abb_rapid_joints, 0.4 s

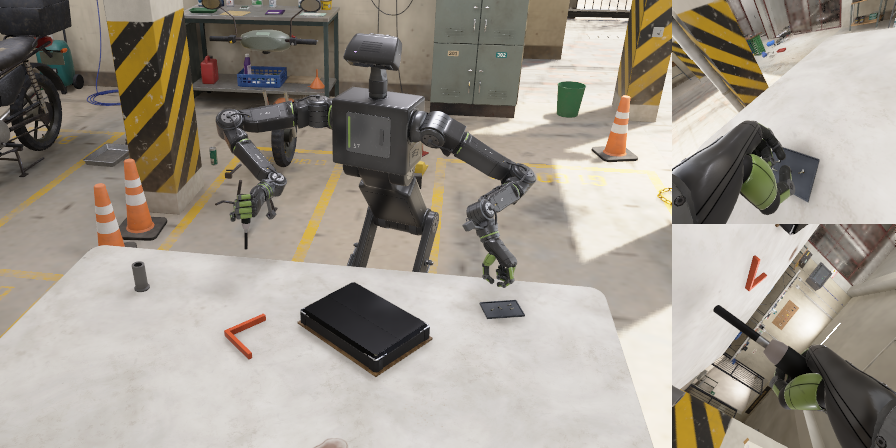R joints 87 53 -120 120 -27 -76 28, 564 -269 228, 77 -64 0, 64 77 0, 0, tips 35 62 104, 20 36 69, 5 35 71, -9 31 65, -22 31 61. L joints -25 60 19 115 23 -78 98, 377 538 79, 28 -6 -96, -22 -98 -1, 2, tips 17 -34 106, 19 -59 107, 7 -43 74, -10 -40 66, -21 -39 59. Torso joints 406. Base. Camera 2011 857 1147, -78 -40 -47, -45 89 -1
T_ROB_R: MoveAbsJ [87.0,53.5,-120.0,119.6,-26.6,-75.6,27.7], vmax, fine, tool0;
T_ROB_R: g_MoveTo 0.0;
T_ROB_R: Set_thumb [34.8,61.7,103.5];
T_ROB_R: Set_index [19.8,36.2,69.0];
T_ROB_R: Set_middle [5.0,34.7,70.7];
T_ROB_R: Set_ring [-9.1,31.3,64.8];
T_ROB_R: Set_little [-22.1,31.3,60.6];
T_ROB_L: MoveAbsJ [-25.3,59.7,18.9,114.6,23.3,-78.5,98.2], vmax, fine, tool0;
T_ROB_L: g_MoveTo 1.6;
T_ROB_L: Set_thumb [17.2,-34.3,106.4];
T_ROB_L: Set_index [18.5,-58.8,107.4];
T_ROB_L: Set_middle [6.5,-43.1,73.9];
T_ROB_L: Set_ring [-9.6,-40.4,65.9];
T_ROB_L: Set_little [-21.1,-39.5,59.1];
Set_torso [405.9];
Set_base [0.0,0.0,0.0];

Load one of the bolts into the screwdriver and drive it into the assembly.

T_ROB_R: MoveAbsJ [87.1,53.6,-119.9,119.7,-26.3,-75.5,27.7], vmax, fine, tool0;
T_ROB_R: Set_thumb [34.7,65.0,101.9];
T_ROB_R: Set_index [18.8,47.0,61.7];
T_ROB_R: Set_middle [4.7,44.6,54.6];
T_ROB_R: Set_ring [-9.3,42.4,49.1];
T_ROB_R: Set_little [-20.1,41.2,50.4];
T_ROB_L: g_MoveTo 1.5;
T_ROB_L: Set_thumb [17.3,-34.4,106.4];
T_ROB_L: Set_middle [6.5,-43.2,73.3];
T_ROB_L: Set_ring [-9.6,-40.4,66.0];
T_ROB_L: Set_little [-21.0,-39.5,59.2];
